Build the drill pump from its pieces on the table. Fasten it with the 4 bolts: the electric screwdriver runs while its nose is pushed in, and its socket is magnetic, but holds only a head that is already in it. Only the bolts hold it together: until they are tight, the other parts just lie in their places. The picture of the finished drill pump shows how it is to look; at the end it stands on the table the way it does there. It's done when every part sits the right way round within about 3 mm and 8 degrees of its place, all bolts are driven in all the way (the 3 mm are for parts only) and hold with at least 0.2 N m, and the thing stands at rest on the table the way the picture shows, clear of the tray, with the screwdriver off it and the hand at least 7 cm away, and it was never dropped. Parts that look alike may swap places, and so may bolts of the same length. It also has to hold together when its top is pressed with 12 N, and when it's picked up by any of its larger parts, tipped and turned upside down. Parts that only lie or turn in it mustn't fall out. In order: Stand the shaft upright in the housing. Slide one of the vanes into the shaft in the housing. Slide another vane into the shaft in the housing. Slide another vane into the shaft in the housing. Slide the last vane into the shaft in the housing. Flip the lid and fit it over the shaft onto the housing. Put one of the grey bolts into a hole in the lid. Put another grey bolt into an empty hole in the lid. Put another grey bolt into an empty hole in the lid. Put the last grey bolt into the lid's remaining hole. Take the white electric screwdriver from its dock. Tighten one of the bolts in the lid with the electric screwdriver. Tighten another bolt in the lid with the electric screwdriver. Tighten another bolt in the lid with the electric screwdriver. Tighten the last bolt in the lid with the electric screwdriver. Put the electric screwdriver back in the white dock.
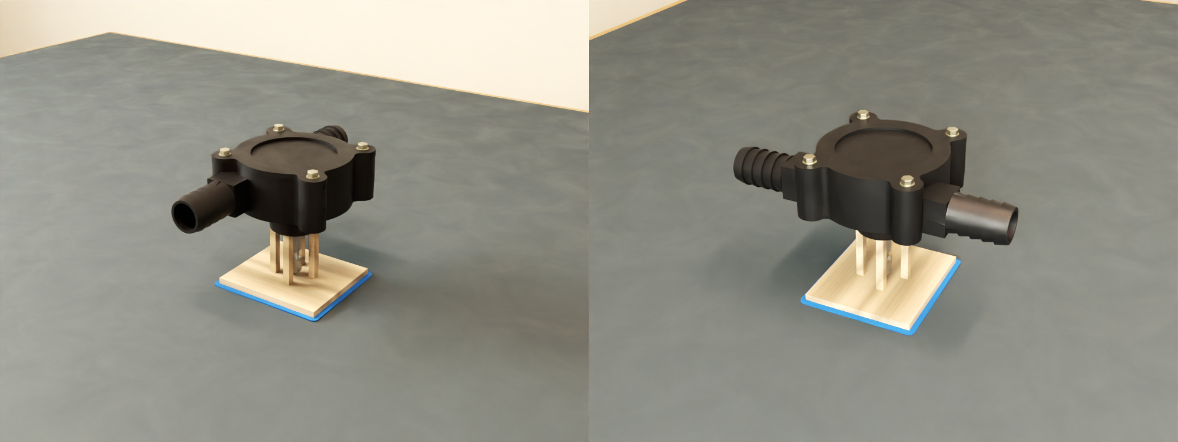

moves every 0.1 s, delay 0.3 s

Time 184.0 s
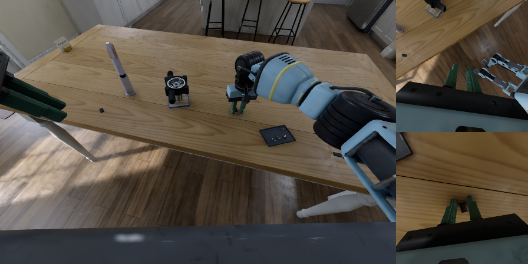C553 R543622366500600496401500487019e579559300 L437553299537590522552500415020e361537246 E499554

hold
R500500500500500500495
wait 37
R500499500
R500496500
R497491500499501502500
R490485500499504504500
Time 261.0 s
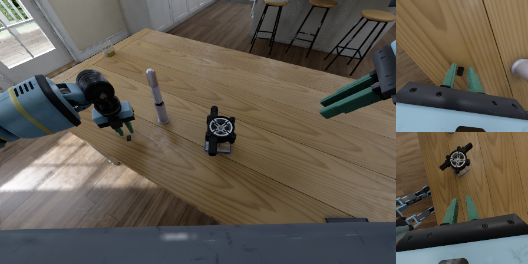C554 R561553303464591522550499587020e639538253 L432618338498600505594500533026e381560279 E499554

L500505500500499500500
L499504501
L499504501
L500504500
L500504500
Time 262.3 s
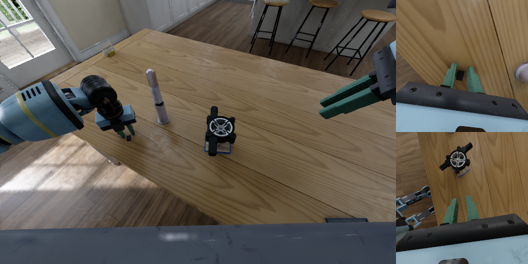C554 R561553303464591522550499587020e639538253 L431623338498600505594500534026e381561278 E499554

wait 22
L500500500500500500493
hold
L500500500500500500493
hold
L500500500500500500494
hold
hold
hold
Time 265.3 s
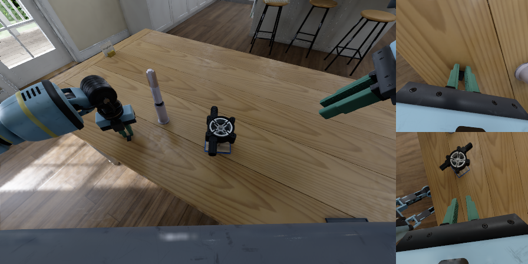C554 R561553303464591522550499587020e639538253 L431623338498600505594500534014e381561278 E499554

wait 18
L500499500
L499495500
L499490501
L500483501
L500478500
L500474500
L500471500
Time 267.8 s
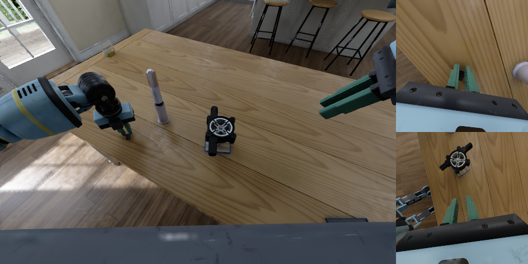C554 R561553303464591522550499587020e639538253 L431618339498600506594500534014e381560279 E499554

L500470499
L500469499
L501469499
L501470499
L501474500
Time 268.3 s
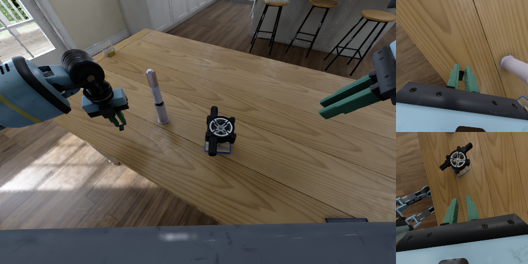C554 R561553303464591522550499587020e639538253 L431604338498600506594500534014e380555279 E499554

L501480500
L500486500
L500492500
hold
hold
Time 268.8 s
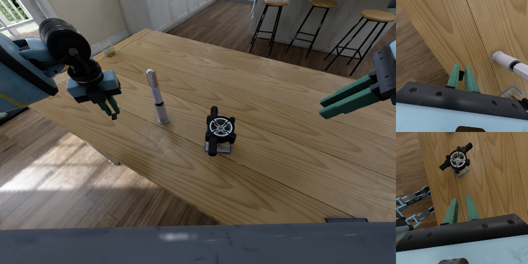C554 R561553303464591522550499587020e639538253 L432590338498600505594500534014e380549281 E499554

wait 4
B498498497
B494494491
B489488483
L501498499 B483483475
B478479468
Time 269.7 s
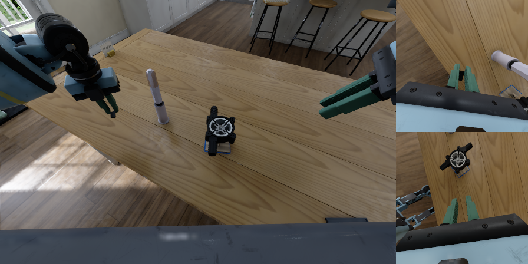C554 R562553302464591522550499586020e641538251 L433589338499600505594500534014e382548281 E499554

B474475463
B471472458
B468469453
B466467450
B465466449
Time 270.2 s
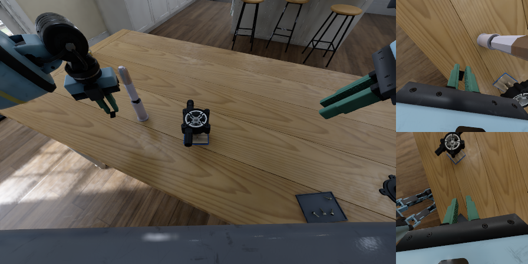C554 R563553297464591523551499586020e643537242 L434588334499600505594500533014e385548277 E499554

B464466448
B464467448
B466468450
B468470453
B471472457
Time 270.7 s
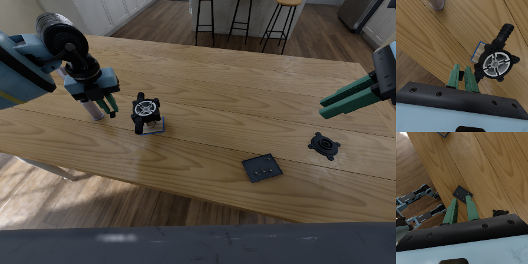C554 R562550294464591522551499586020e639534243 L432585330498600505594500533014e380545273 E499554

B474475462
B478478468
B483483474
B488488481
B493493489
